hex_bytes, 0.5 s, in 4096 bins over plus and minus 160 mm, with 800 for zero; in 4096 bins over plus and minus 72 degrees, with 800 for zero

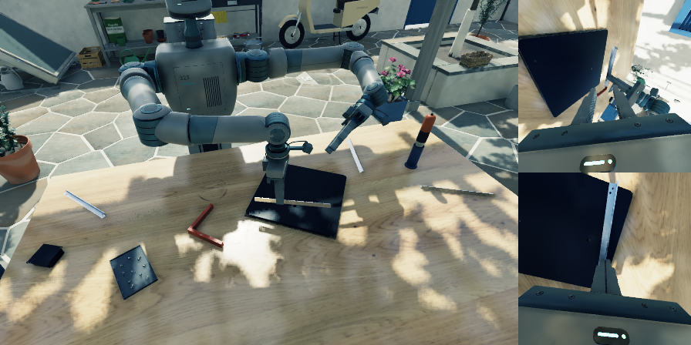R 52 652 635, 6 100 -6, -21 -4 -98, 1. L 236 562 789, -66 47 -59, 7 -74 -67, 39. Base. Camera 743, -2 64 76, 100 3 0

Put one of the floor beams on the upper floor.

7E081E9E08267B7883FF3800800800800800800B1C800800800
